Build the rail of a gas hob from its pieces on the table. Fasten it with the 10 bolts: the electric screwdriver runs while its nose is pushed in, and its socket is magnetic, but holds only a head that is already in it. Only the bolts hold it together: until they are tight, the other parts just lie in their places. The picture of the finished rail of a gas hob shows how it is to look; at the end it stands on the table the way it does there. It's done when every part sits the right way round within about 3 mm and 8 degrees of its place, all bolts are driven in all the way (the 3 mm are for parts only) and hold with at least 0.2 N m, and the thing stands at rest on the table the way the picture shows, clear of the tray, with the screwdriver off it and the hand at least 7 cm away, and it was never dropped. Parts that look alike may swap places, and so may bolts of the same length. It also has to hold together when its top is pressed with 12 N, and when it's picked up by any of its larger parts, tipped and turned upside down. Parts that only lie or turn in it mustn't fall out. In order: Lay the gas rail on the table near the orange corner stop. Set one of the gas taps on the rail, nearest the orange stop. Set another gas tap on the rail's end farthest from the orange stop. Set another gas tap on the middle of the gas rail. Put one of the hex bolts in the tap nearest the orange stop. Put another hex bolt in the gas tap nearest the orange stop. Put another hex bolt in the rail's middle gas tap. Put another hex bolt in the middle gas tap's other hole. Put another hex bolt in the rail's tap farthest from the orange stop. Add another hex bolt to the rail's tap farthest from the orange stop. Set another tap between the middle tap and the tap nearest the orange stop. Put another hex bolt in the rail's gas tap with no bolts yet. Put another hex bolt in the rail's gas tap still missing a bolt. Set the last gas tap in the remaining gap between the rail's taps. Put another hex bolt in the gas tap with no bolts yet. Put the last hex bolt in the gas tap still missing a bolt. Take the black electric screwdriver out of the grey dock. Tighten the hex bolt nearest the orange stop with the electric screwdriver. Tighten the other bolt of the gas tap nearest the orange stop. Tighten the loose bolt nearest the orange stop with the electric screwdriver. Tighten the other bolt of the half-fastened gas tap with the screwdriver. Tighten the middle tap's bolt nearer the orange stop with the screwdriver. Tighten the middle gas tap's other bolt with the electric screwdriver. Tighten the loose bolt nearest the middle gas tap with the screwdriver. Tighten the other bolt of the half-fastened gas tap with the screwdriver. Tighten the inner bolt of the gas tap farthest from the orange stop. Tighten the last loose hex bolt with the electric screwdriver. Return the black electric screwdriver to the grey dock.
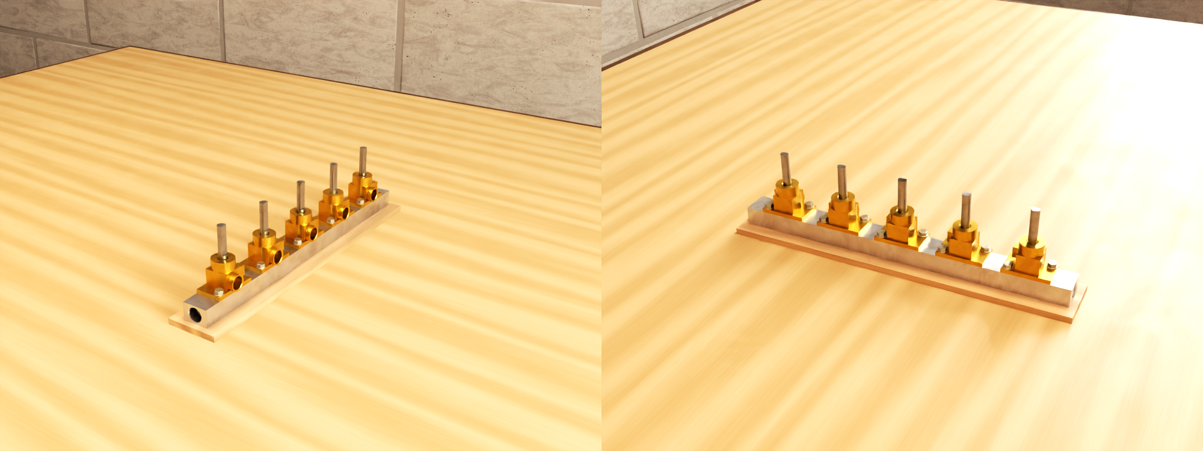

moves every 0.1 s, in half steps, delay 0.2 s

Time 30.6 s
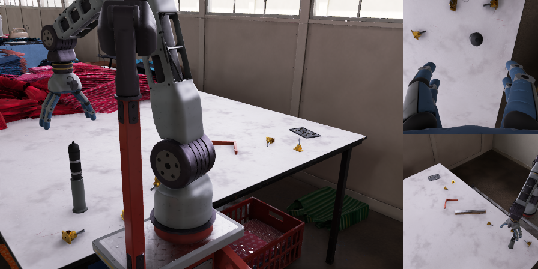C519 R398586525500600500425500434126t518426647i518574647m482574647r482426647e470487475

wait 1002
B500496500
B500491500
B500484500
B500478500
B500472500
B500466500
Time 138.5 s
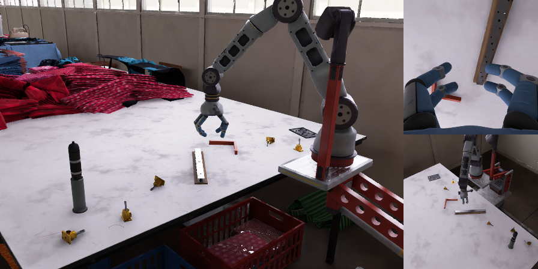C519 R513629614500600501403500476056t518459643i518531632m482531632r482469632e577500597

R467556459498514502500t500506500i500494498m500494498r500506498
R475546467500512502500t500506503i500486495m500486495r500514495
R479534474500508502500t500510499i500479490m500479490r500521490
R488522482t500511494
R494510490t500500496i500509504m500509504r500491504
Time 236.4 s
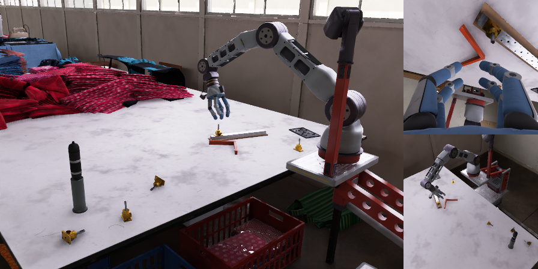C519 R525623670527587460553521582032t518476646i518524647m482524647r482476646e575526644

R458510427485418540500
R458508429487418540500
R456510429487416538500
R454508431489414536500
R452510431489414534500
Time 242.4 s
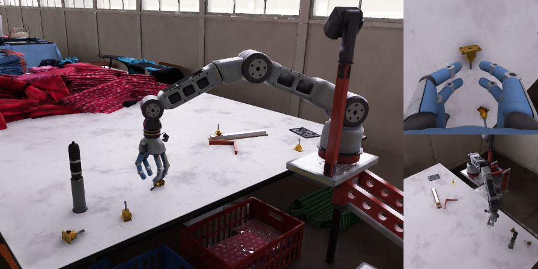C519 R459644548499600498587500450032t518476646i518524647m482524647r482476646e547548569

R502530500500500502500
R502522500
R500514500
R500510500
R500506500
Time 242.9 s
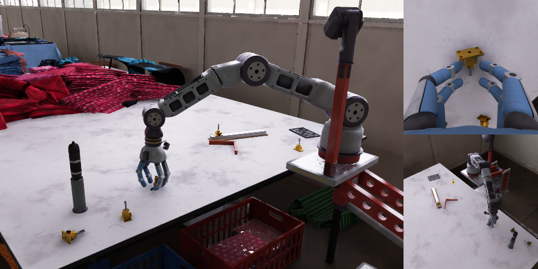C519 R459652548497600497587501451032t518476646i518524647m482524647r482476646e546550569

R500504500
hold
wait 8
Rt500503500i500496500m500497500r500503500
Rt500505500i500494500m500495500r500505500
hold
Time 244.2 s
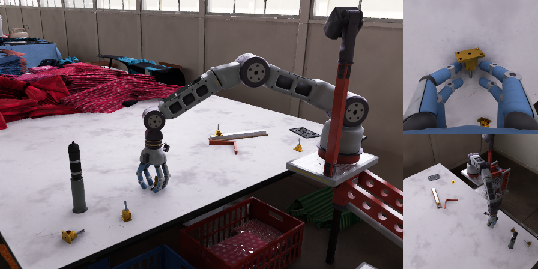C519 R459654548497600497587501451032t518476646i518524647m482524647r482476646e545551569

Rt500505500i500495500m500495500r500505500
Rt500501500i500498500m500499500r500501500
Rt500503499i500495498m500495499r500504499
hold
Rt500504499i500495498r500504499
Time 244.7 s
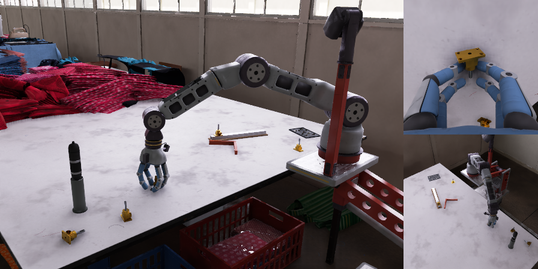C519 R459654548497600497587501451020t518482647i518518647m482518647r482482646e545551569

Ri500496499
hold
Rt500503499
R500498502
R502494504
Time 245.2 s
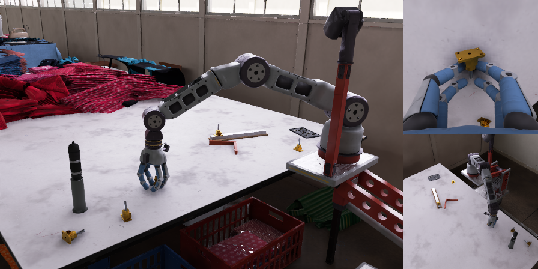C519 R459654548497600497587501451018t518483646i518517646m482514646r482485645e545551569

R502492506
R504490506
R504490506
R504490506
R504492508
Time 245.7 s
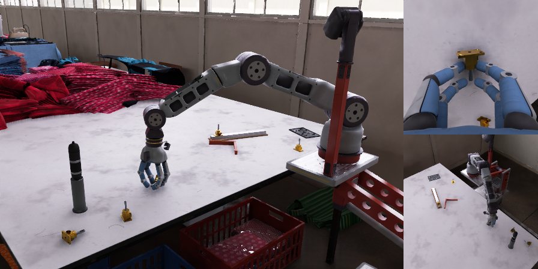C519 R460652549497600497587501451018t518483646i518516646m482514646r482486645e546550570

R506492508
R504492508
R504494506
hold
hold
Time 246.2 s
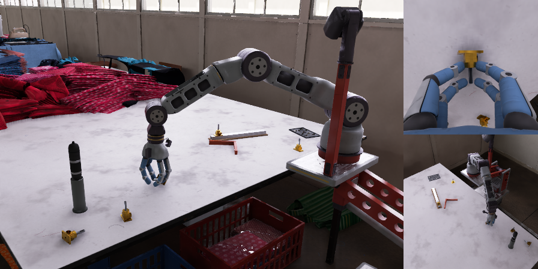C519 R461650551497600497587501451018t518482646i518516646m482514646r482486645e547547571

R500500500
hold
Rt500504499i500495499m500498499r500502499
Rt500505498i500493498m500496498r500504498
Rt500506498i500492497m500495498r500505498
hold
Ri500492498r500502500
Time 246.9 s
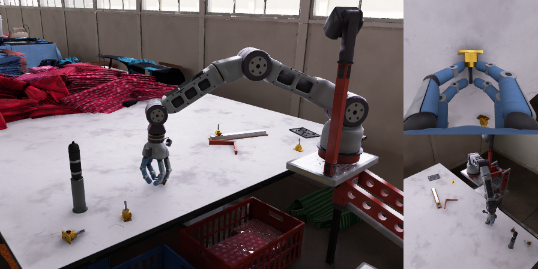C519 R461650551497600497587501451017t518483646i518516646m482512644r482488644e547546571

R502496504498500502500m500499500
R506494510494500504500
R508492516488500508500
R510494520482500510500
R513496522478500511500t500506498
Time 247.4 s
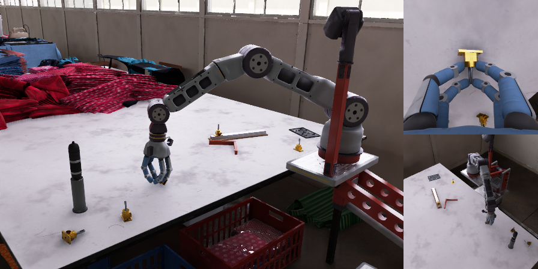C519 R462649552495600494587501451017t518483646i518516647m482509644r482490644e548544572

R513500522476500513500
R513502522478500513500
R513506522482498510500
R510508518488498506500
R506508512492500502500
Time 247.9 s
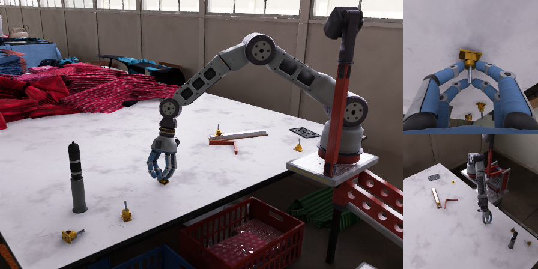C519 R465648557484596475587502451017t518483646i518515647m482509644r482490644e552534581

R502504504
hold
R502502502500500500500
hold
hold
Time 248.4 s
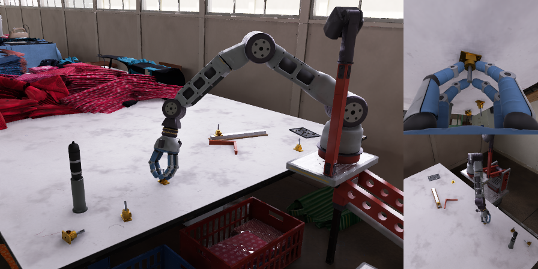C519 R466649559482594470587501452017t518483646i518515647m482509644r482490644e552533584

R500502500
hold
hold
hold
hold
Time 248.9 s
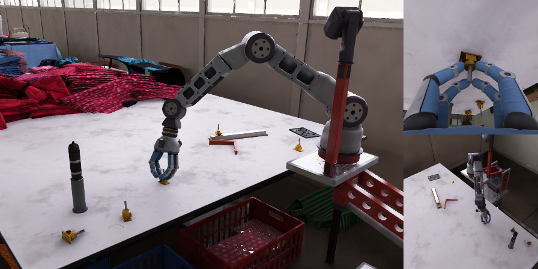C519 R466649559482594470587501452017t518483646i518515647m482509644r482490644e552533584

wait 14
Ri499493497
Ri499493497
Ri499493497
Ri499493498
Ri499493498
Ri499493498
Ri499493498
Ri499493498
Ri499493497
Ri499493497
Ri499493497
Ri499493498
Ri499493498
Ri499493498
Ri499493498
Ri499493498
Ri499493498
Ri499493498
Ri499493498
Ri499493498
Ri499493498
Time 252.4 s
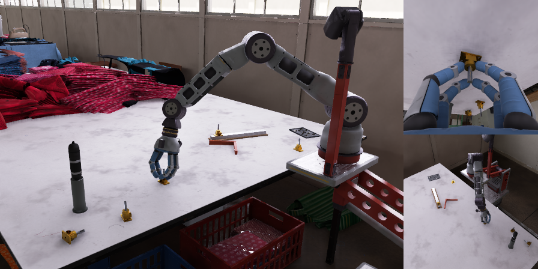C519 R466649559482594470587501452017t518483646i518516646m482509644r482490644e552533584

Ri499493498
Ri499493498
Rt500509497i499489496m500496499r500504499
Rt500510496i499488495m500495498r500505498
Rt500511496i499487495m500495498r500505498
Ri499487495
Ri499487496
Ri499487496
Ri499487496
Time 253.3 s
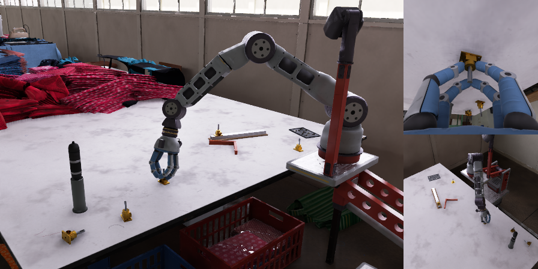C519 R466649559482594470587501452016t518483646i518515646m482507643r482493643e552533584

Ri499487495
R500492500i499487495
R502482500i499487495
R500470500i499486495
R498464500i499486495
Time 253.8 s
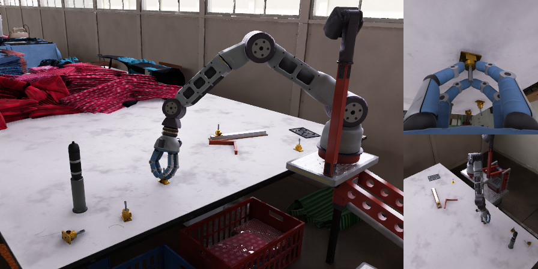C519 R466649559483594470587501452016t518484646i518516647m482507643r482493643e553533584

R498472500i499486495
Ri499486495
Ri499486495
Ri498486494
Rt501509497i498486494
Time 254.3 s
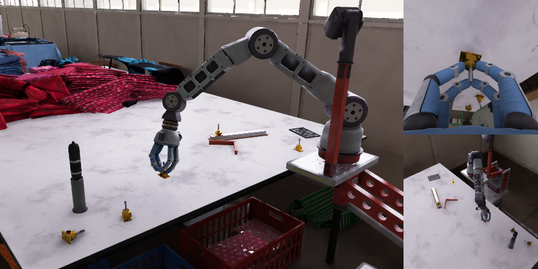C519 R466643559482594470587501452016t518484646i518516647m482507643r482493643e555529584

Ri498486494
Ri498486495
Ri498486495
Ri499487495
Ri499486495
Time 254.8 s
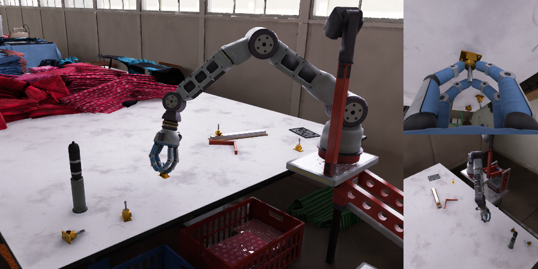C519 R466643559482594470587501452016t519483646i518515647m482507643r482493643e555529584

Ri499486495
Ri499486495
Ri499486495
Ri499486495
Ri499486495
Ri499486495
hold
hold
Ri499486494
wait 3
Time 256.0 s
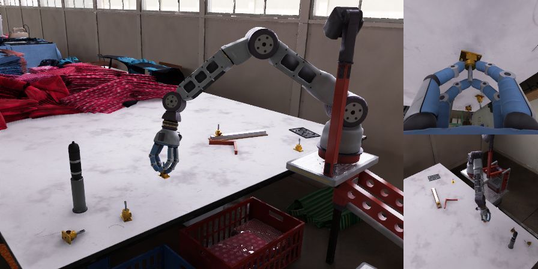C519 R466643559482594470587501452016t519483646i518515647m482507643r482493643e555529584

Rt499510496
hold
hold
hold
hold
hold
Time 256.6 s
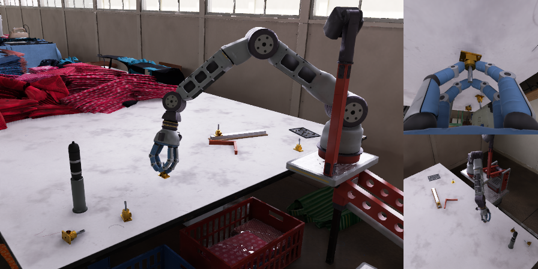C519 R466643559482594470587501452016t518483646i518515647m482507643r482493643e555529584

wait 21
Ri499486495
Ri499486495
Ri499486495
hold
hold
Ri499486494
Ri499486494
Ri499486494
Ri499486495
Ri499486495
Ri499486495
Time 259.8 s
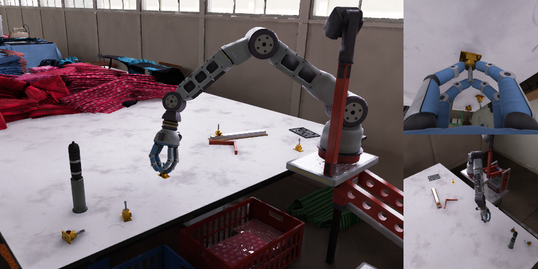C519 R466643559482594470587501452016t518483646i518516647m482507643r482493643e555529584

Ri499486494
R502498502i499486494
R508498514500506498500i499486494
R515496526498512494500i499486495
R521496538496518492500i499486495
R527496545496524490500i499486495
R531494553496530488500i499486494
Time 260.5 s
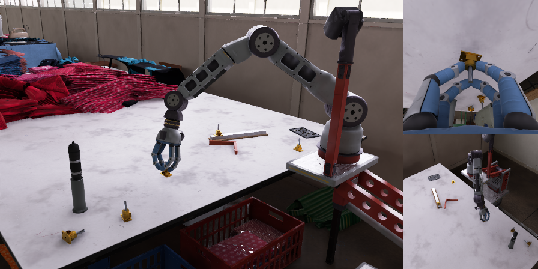C519 R468642563483594470584498446016t518483646i518516647m482507643r482493643e556528586

R531494555496532486500i499486494
R529494555494534486500i499486494
R527496553494534484500i499486495
R527498551496534484500i499486495
R527498549496534486500i499486495
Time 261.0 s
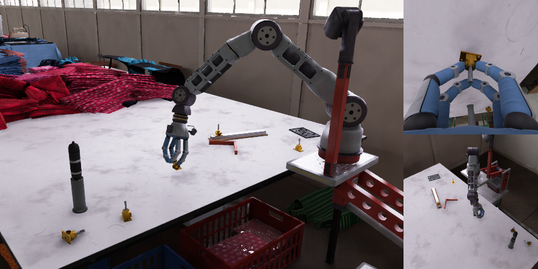C519 R476641577485594470565486425016t518483646i518515647m482507643r482493643e560523593

R525496549496534486500i499486494
R525498547496534484500i499486494
R525498545496534484500i499486494
R527498545496534486500i499486495
R525498545498534486500i499486495
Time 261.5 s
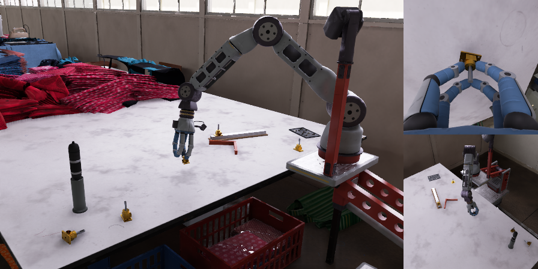C519 R484641591488595470535476410016t518483646i518515647m482507643r482493643e562520600

R525498543498534484500i499486495
R525500543498534484500i499486494
R525500543498534486500i499486494
R525500543496534486500i499486494
R525500543496534486500i499486495
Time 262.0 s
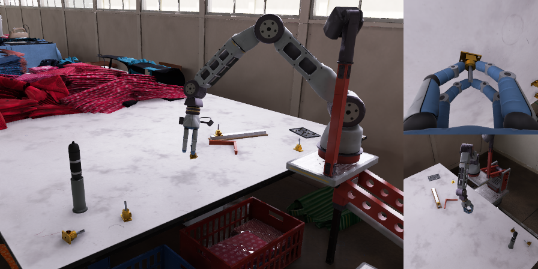C519 R491641603491595470501470404016t518483646i518516647m482507643r482493643e565518606

R525500541498536484500i499486495
R525498539500536484500i499486495
R525498539498534486500i499486494
R527500541498534486500i499486494
R527500539498534486500i499486494
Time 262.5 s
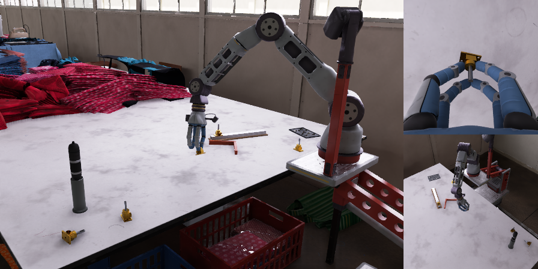C519 R498640614494595470467470411016t518483646i518516647m482507643r482493643e568516612

R527500537500534486500i498486494
R527500537500534484500i498486494
R527500537500534484500i498486494
R527498537500534486500i498486495
R529498535500534486500i498486495
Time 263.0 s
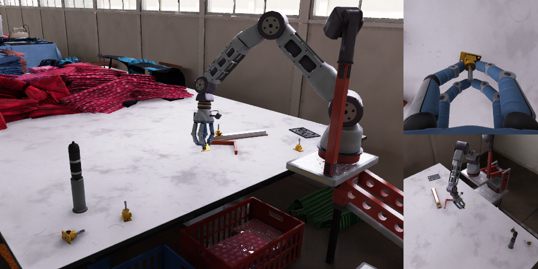C519 R505641624497595470436475427016t518483646i518515647m482507643r482493643e571515618

R529498535500536486500i498486494
R529498535500536486500i498486494
R529498533500534486500i498486494
R529500533500534484500i498486494
R529498533500534484500i498486494
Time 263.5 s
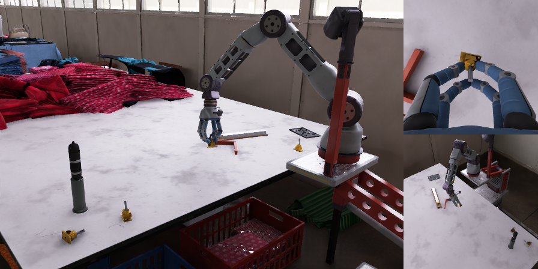C519 R513640634499596471414485452016t518483646i518515647m482507643r482493643e574514623

R529498533500534486500i498486494
R531498531502534486500i498486494
R531498531502534486500i498486494
R531498531502534486500i498486494
R531496531502536486500i498486494
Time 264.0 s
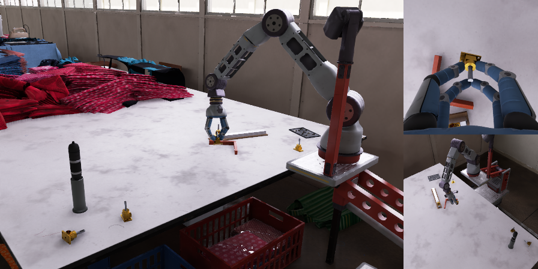C519 R521640642503596471402497482016t518483646i518515647m482507643r482493643e577513628

R531496529502536486500i498486494
R531496529502534486500i498486494
R529496529502534484500i498486494
R529494529502534484500i498486495
R531494527502534486500i498486495
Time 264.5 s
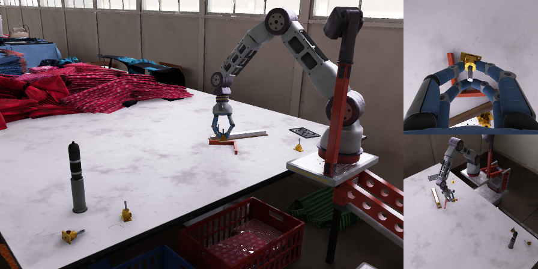C519 R530639650505595471402510515016t518483646i518515646m482507643r482493643e581512632

R531494527504534486500i498486495
R531494527504534486500t501509497i498486494
R529496525504534486500i498486494
R531494525504534486500i498486494
R529494525504534486500i498486495
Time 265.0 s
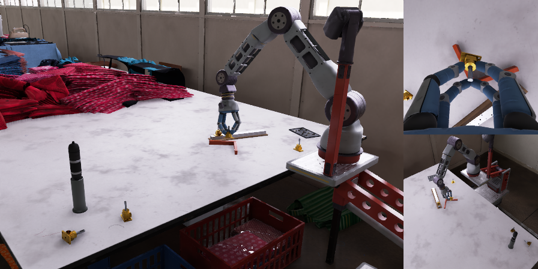C519 R538638658509595471414522546016t518483646i518516647m482507643r482493643e585511635

R529494527504534486500i498486495
R529496525504534486500t500510496i498486495
R529494525504534486500i498486495
R529492525504534486500i498486495
R527492525506534486500i498486495
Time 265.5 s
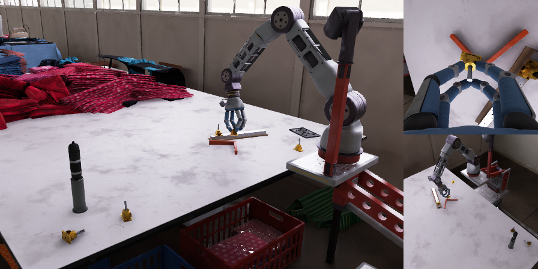C519 R546636664511595471436530571016t519483646i518515647m482507643r482493643e589511638

R527492525506534486500i498486494
R527492523506534486500i498486494
R527492525506534486500i498486494
R527492525506534486500i499486495
R527494525506534486500i499486495
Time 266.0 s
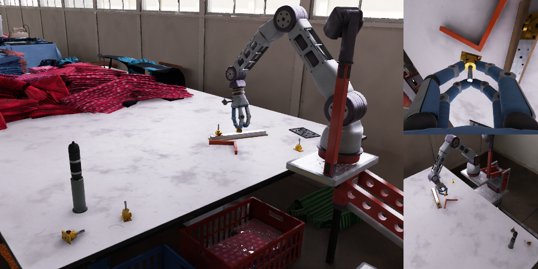C519 R553634671514595471466532588016t519484646i518516647m482507643r482493643e592510641

R529492527506534486500i499486495
R527492527506534486500i499486494
R527492527506534486500i499486494
R527494527506534486500i499486494
R527494529508534486500i499486495
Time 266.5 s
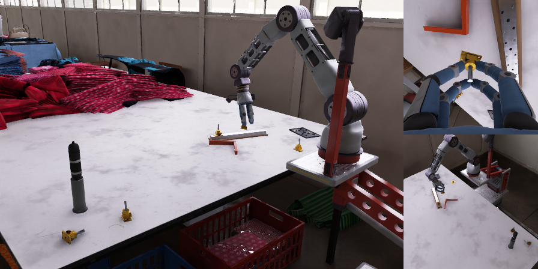C519 R561632678517594471500529596016t519484646i518516647m482507643r482493643e596510644

R525494531508534486500i499486495
R525492531508534486500i499486495
R527492531508534486500i499486494
R529492533508534486500i499486494
R529494535508534486500
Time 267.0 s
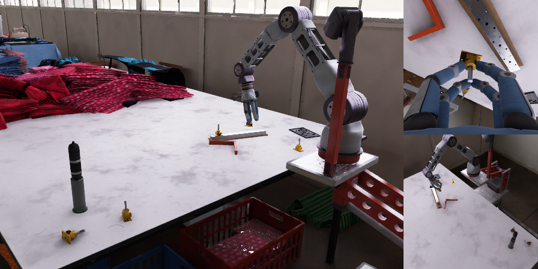C519 R568631686520594471534521592016t519484646i518516647m482507643r482493643e599511648

R529494537508534486500
R529494541508532486500
R533498545510532486500
R531508543510532486500
R525524533508528488500
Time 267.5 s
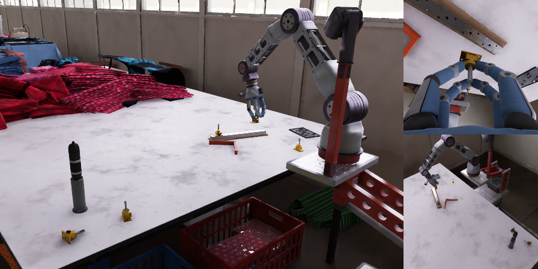C519 R576629697523593471563508577016t519483646i518516646m482507643r482493643e602512652

R515536522506524490500
R506536510506516494500
R500532502504508496500
R498520498t499509497
R500514500
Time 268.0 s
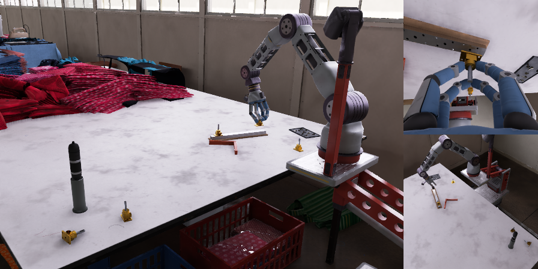C519 R580637703525592471579498562016t519483646i518515646m482507643r482493643e602518659

hold
hold
Rt500510496
hold
hold
R500500500i500486495
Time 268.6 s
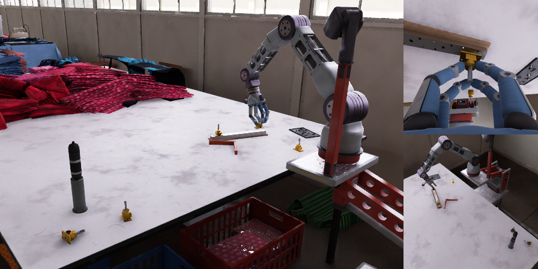C519 R580639703526592472579497561016t518483646i518515646m482507643r482493643e601519660

R500502500
R500504500
hold
hold
R500500500
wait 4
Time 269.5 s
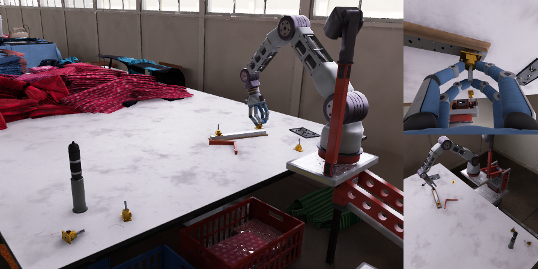C519 R580640703526592472579497562016t518483646i518516647m482507643r482493643e601520660

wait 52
Ri499486495
Ri499486495
Ri499486495
hold
hold
hold
hold
hold
hold
hold
hold
hold
R500500500i499486494
R500504500500502502500i499486494
R500510500500502504500i499486495
R502512502500502504500i499486495
R502510502500502504500i499486495
Ri499486495
Ri499486494
